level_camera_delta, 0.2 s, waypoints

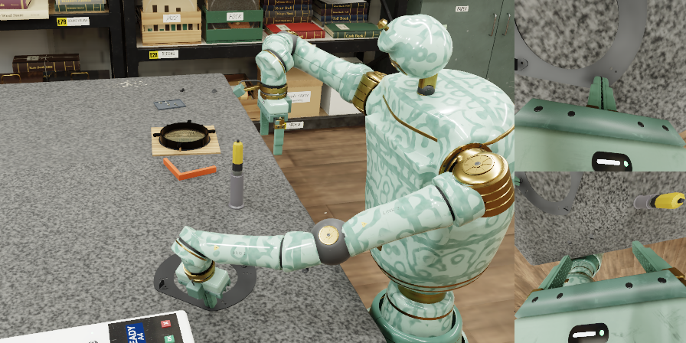R 60 681 1446, 0 100 0, -27 0 96, 110. L -74 956 1139, 15 94 30, 89 0 -46, 1. Base. Camera 975, 2 47 88, 100 -4 0

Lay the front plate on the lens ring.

R497507493499494498460 L501492501496500499499
